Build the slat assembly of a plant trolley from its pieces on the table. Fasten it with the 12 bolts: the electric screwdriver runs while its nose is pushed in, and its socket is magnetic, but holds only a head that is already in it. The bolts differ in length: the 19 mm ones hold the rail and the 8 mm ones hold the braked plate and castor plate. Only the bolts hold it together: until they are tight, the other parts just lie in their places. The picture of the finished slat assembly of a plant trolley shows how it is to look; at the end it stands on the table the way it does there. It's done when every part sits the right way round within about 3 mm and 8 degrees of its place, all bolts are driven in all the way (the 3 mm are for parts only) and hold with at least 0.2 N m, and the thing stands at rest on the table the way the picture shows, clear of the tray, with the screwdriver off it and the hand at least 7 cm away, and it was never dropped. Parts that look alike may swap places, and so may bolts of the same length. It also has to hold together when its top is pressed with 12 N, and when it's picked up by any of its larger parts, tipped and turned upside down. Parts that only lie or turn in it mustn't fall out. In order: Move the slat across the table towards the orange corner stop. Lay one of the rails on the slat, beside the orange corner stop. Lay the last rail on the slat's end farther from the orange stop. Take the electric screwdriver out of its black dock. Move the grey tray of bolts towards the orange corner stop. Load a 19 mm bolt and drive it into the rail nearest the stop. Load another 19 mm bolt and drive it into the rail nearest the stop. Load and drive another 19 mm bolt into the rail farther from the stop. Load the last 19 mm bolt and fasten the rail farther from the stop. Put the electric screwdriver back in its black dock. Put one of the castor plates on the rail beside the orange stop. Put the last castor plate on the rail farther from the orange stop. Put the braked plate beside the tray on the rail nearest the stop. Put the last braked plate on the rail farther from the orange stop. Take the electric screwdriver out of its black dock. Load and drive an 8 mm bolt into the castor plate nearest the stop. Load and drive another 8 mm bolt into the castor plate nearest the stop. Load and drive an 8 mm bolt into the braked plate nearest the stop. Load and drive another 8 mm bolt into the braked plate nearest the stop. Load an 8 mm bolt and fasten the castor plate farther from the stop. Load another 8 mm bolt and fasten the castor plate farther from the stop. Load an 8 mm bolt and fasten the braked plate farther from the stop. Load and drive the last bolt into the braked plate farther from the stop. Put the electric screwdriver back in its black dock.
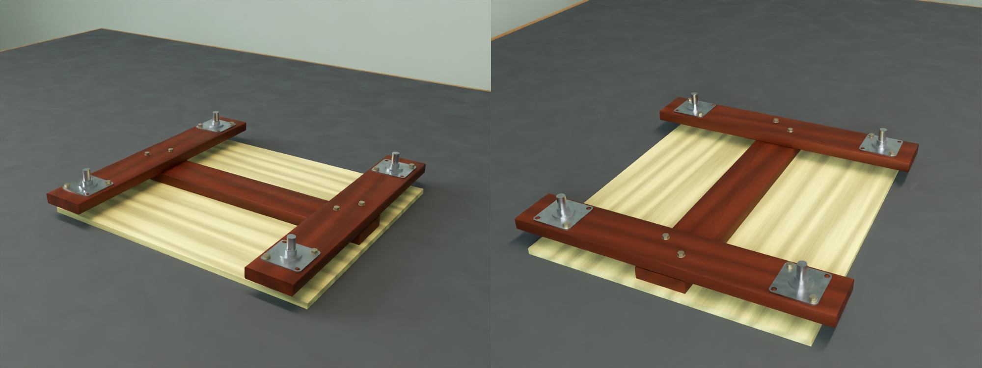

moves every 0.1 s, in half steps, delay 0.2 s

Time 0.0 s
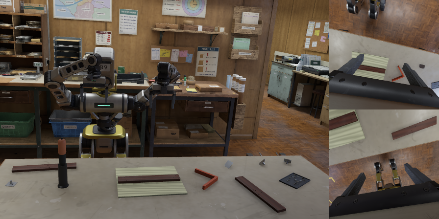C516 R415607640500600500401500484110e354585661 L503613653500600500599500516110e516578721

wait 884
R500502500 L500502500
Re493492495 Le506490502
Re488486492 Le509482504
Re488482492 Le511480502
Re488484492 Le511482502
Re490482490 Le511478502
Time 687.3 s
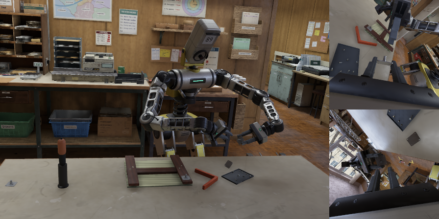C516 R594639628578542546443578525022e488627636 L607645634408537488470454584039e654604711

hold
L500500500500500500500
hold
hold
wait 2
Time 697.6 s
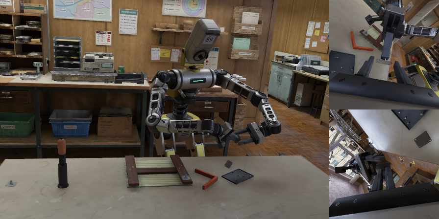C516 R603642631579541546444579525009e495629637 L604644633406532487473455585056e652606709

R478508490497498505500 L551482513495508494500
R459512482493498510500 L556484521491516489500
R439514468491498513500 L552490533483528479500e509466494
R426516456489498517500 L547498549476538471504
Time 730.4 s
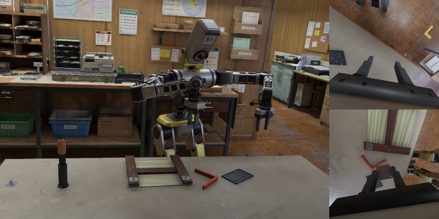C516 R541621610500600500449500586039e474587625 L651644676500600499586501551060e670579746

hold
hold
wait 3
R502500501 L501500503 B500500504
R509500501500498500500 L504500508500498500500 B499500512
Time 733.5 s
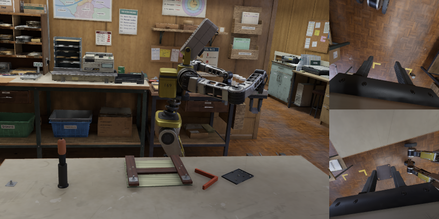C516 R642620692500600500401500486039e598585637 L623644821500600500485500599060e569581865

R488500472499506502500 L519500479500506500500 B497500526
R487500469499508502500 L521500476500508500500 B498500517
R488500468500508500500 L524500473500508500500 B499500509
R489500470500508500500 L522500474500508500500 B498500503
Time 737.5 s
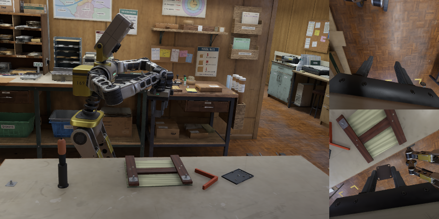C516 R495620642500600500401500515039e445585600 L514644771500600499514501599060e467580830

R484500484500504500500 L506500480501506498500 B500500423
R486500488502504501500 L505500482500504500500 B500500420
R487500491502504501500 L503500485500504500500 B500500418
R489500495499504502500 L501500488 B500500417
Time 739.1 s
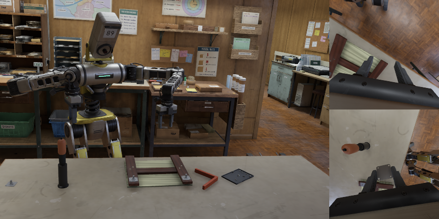C516 R397620598500600500450500586039e331585611 L509644663500600499586501550060e526580735

R530498499500494500500 L515500527500492500500 B500500477
R532500500500494500500 L517502528500492500500 B500500485
R534500499498492499500 L517500528500494500500
R533500498500492500500 L515500527500494500500
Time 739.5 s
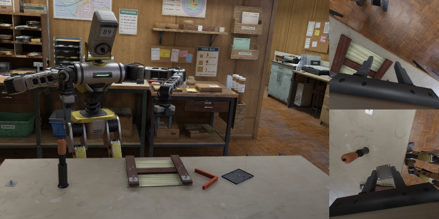C516 R392620598500600500454500589039e325585616 L507644659500600500588500547060e527580728

R526498498500494500500 L513500523500494500500
R516500499 L507500514500496500500
R507500500
hold
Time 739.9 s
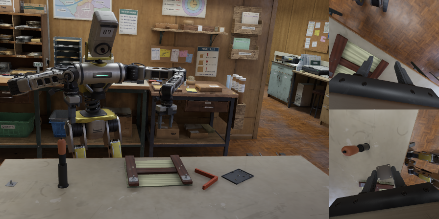C516 R398620598500600500450500586039e330585614 L510644664500600499586500551060e528580733

L502500501
R500500500500498500500 L502500501
hold
hold
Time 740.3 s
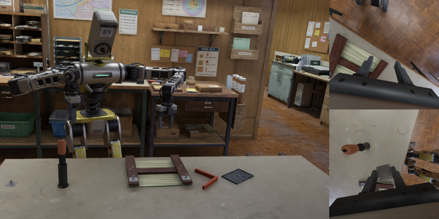C516 R398620598500600500450500586039e331585614 L510644664500600499586500551060e528580734

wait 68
L500500500500500500495
R509504504502500497500 L495494497498500503500
R522510507506500492500 L488484492494500508481
R540518515510500482500 L476466481490500518500
R559526523516500472500 L465450469485500526467
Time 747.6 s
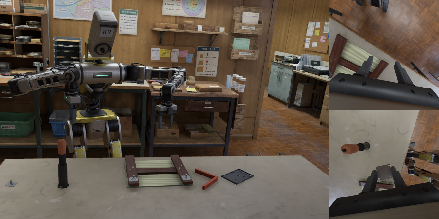C516 R399620598501600501449500586039e331586614 L509644664499600499586501551060e528580734

R576532530522500464500 L457440456478500536500
R591536533524500458500 L451436452475500544486
R598540533525500456500 L444442447473500547500
R598540533526500455500 L440452442472500549500
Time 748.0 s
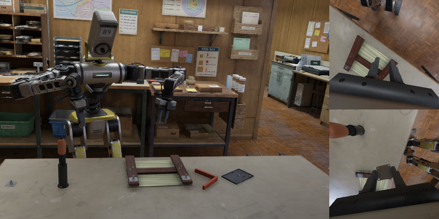C516 R411626603519597512449499586039e333590613 L503634658481597488584523549027e528579735

R596538534526500455500 L437468440469500552500
R596538534526500455500e523554509 L436482437468498553500
R593534534526500455500 L437498440471498550500e496542485
R590528532525500456500 L439512444471500546500
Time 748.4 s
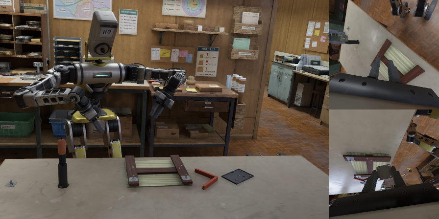C516 R431634610548582529449500586039e337601614 L490624646448580469569560541022e528583734

R580526528523500460500 L440530449477500537500
R568526525520500463500 L442546453484500528500
R551520518515502474500 L451552459490500515500
R533514513510502482500 L459556467494498508500
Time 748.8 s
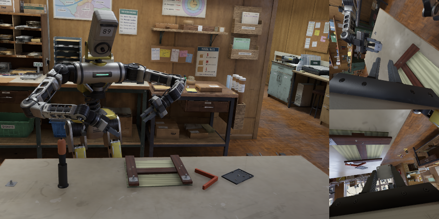C516 R450640616570557543448500586039e344614617 L477626634426551456544586526022e527594730

R517506507504500491500 L474546478
L486532485499500502500e492514483
R502500501 L493514493
L497506498
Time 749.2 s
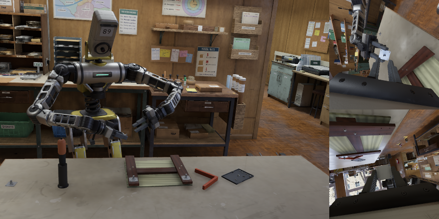C516 R458644619578543546449500586039e349621621 L468637627422542453536591522022e523603723

hold
hold
hold
hold
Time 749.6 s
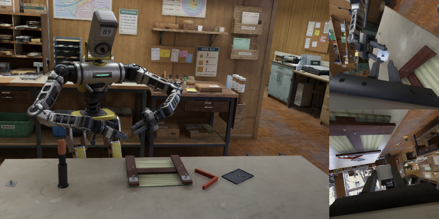C516 R458644619578543546449501586039e349622621 L467639626422542453536591522022e523604721

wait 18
L497500498
L493502495
L486506488
L480510484
L477514480499500502500
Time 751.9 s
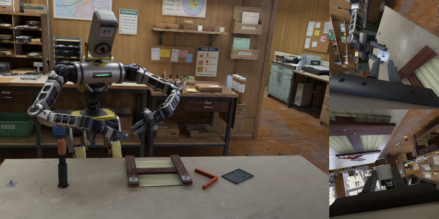C516 R458644619578543546449500586039e349621621 L466639625422542453536591522022e522604721

L477514480e485524483
L481510485
L485506490
L493502493498498499500
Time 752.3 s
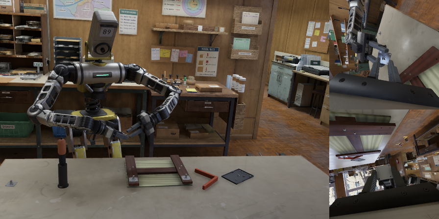C516 R458644619578543546449500586039e349622621 L461642621422541453535591521022e520607716

hold
L502500501500500500500
L501500503500500500478
hold
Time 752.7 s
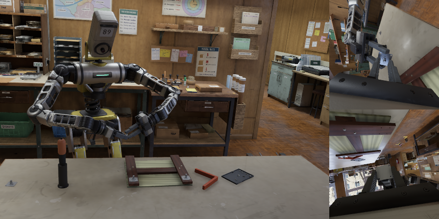C516 R458644619578543546449500586039e349622621 L460642620422541452536591521022e519608715

hold
hold
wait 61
R500500500500500500517
hold
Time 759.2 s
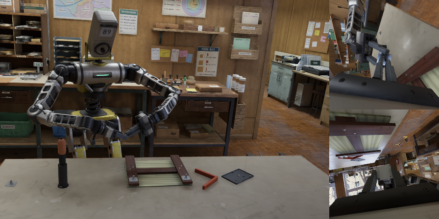C516 R458644619578543546449500586039e349622621 L460642620422541452536591521008e519608715

hold
L501500498
hold
R495498497
R487494494
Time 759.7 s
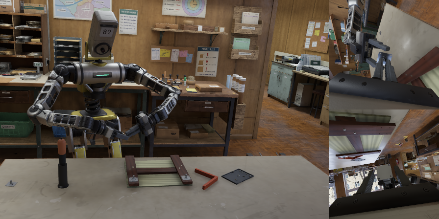C516 R458644619578543546449501586056e349622621 L460642620422541452536591521008e519608715

R471488485 L504502501503498499500
R457484478500498500496 L511504502506496499500
R438482477494492501500 L529510508513488495500
R424484484488486504493 L551516513521480490500
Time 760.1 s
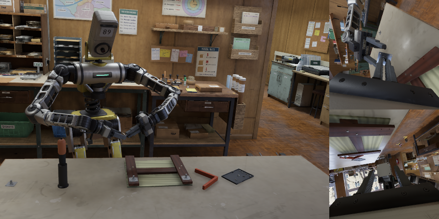C516 R454642617578543546449501586055e346621621 L461642620423542452536591523008e519608715

R412488498482480505500 L576524520529470486500
R404496512477472506492 L595532528538462483500
R399502521473468508500 L605536531542460480500
R398506522470464509494 L608540530545458480500
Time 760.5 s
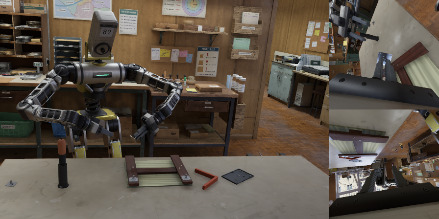C516 R437639615571550550439508579037e336616621 L473647623436557449537582544008e523602720

R396512518469462510500 L609542528545458480500
R396516514467462509500 L610542527545458480500
R397520505467460509500 L610540531543458479500e500464483
R397524495464460510500 L606536536543458479500
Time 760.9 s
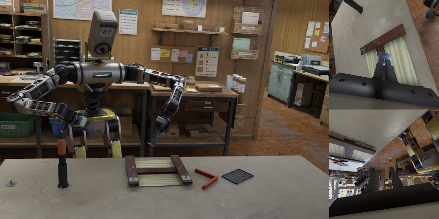C516 R415641619554566553420519557031e323609623 L497655630461580455528557578008e526591723

R398528483463458511500 L606534536543458479500
R396528475463456511503 L605536538545458480500
R399526467463456511500 L594532535541460482500
R405526462463458511496 L582526532536466483500
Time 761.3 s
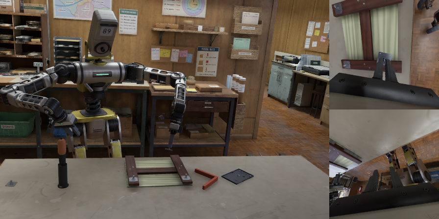C516 R393646617533582546406524525031e313601627 L520663637485596476506525597008e525586719

R412528455463458511500 L561520525526476486500
R415532447463458511500 L538514516518484491500
R419536442464460510500 L516506508
R422536440466462508500 L505502503504498498500
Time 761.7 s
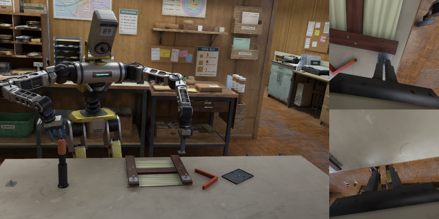C516 R373652609514595529402518489030e306594632 L536669643499600498486502599008e522586711

R427536436470466509500
R435536432477474506500
R446538427485484504500
R454540422491490503500
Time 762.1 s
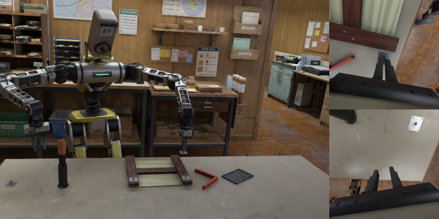C516 R357660595503600509408506460030e301589636 L537669644501600501483499599008e522587709

R455540421493494503500
R452538421496496502500
R456532426497496501500
R465530435497498501500
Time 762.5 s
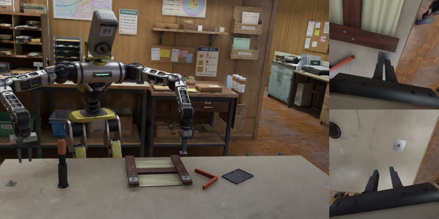C516 R346668579500600502412501453030e304593634 L537669644501600501483500599008e522587709

R476522450496498499500
R486514467
R494506481497500501500
hold
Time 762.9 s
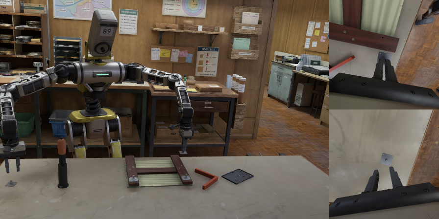C516 R338674566500600501413501451030e309600630 L537669644501600501483500599008e522587709

hold
hold
hold
hold
hold
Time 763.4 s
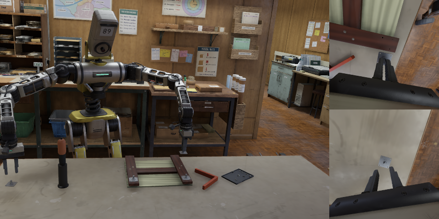C516 R338674565500600500413500451030e311601629 L537669644501600501483500599008e522587709

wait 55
L498500499
L491502496
L480506494500498500500
L468512493
L464516492
L467520492
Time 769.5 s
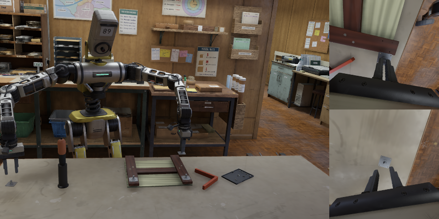C516 R338674565500600500413500451030e311601629 L534670643501600501483500598008e521587708

L473520494
L483518496
L493514500
L499512502
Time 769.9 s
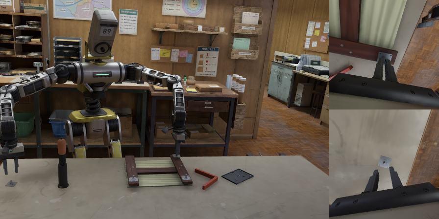C516 R338674565500600500413500451030e311601629 L527674641500600501483499598008e520588706

L502508501
L502504501
hold
hold
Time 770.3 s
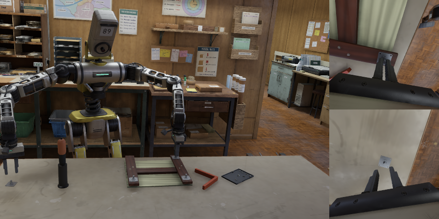C516 R338674565500600500413500451030e311601629 L527676642500600500483500598008e520590706

L500502500
hold
hold
R501500498
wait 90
L500502500500500500515
L500502500500500500514
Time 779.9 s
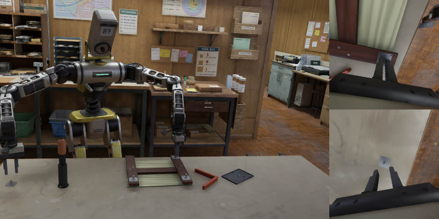C516 R338674565500600500413500451030e311601629 L527676642501600501483500598008e520590706

hold
hold
L500498500
L502492501
R501502498 L502482501
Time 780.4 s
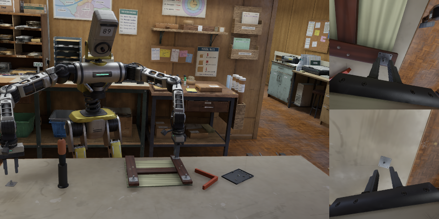C516 R338674565500600500413500451030e311601629 L527676642501600501483500598022e520590706

L500470500
R501500498 L501464498
R499500497 L501468498
L500478500
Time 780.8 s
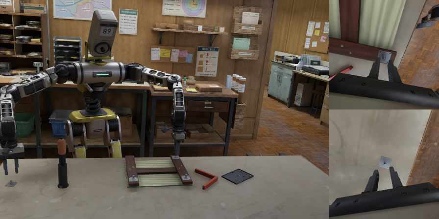C516 R338674565500600500413500451030e311601629 L527672642501600500483500598022e521588707

L500488500
hold
hold
hold
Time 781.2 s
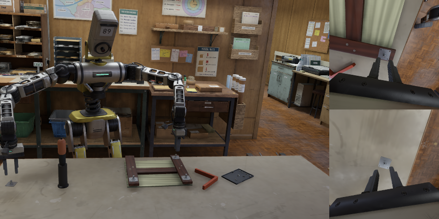C516 R338674564500600500413500451030e312601629 L527668642501600500483500598022e521585708

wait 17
R501504498
R499510497
R499520494500498500500
R499530494
R501534496
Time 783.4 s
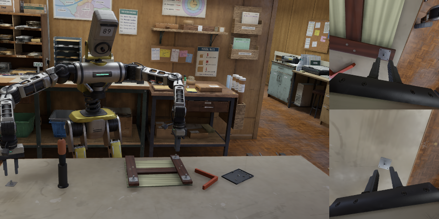C516 R338675564500600500413500451030e312602629 L527668642501600501483500598022e521585708

R501534496
R501526498
R500516500
R500508500500500500500
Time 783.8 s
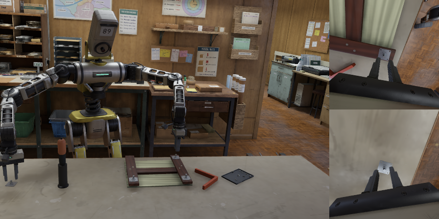C516 R338682563500600500413500451030e315605628 L527668642501600501483500598022e521585708

hold
hold
R498500499500500500470
hold
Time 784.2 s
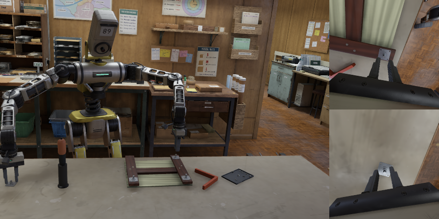C516 R338684563500600500413500451030e316606627 L527668642501600501483500598022e521585708

hold
hold
hold
hold
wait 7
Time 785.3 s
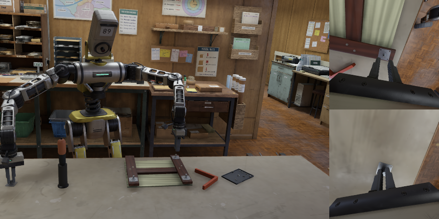C516 R338684563500600500413500451009e316606627 L527668642501600501483500598022e521585708

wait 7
R500498500
R500490500
R499478502
R501464506
R507452512500504500500
R515448525500510500500
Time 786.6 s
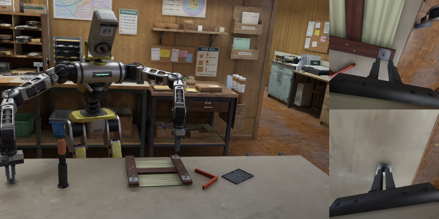C516 R338681563500600500413500451009e315605628 L527668642501600501483500598022e521585708

R524454543501516498500
R535464563501522498500
R545472576502528501500
R549478584502532501500
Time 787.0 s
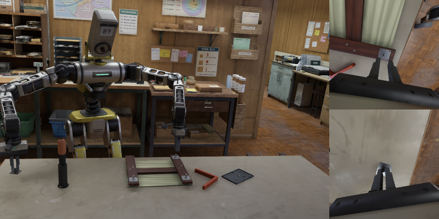C516 R342671570500600500409500459009e309599631 L527668642500600501483500598022e521585708

R550482590501532498500
R550486590501532498500
R552488587501534498500
R561488578501536498500
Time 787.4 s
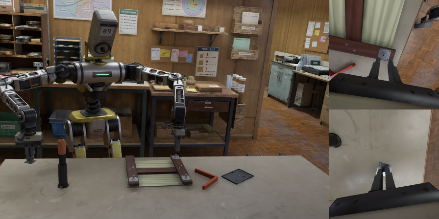C516 R352666588500600500402500480009e302592635 L527668642500600501483500598022e521585708

R568488571503536499500
R577488567502538501500
R583490564500538500500
R583492559500538500500e542550473
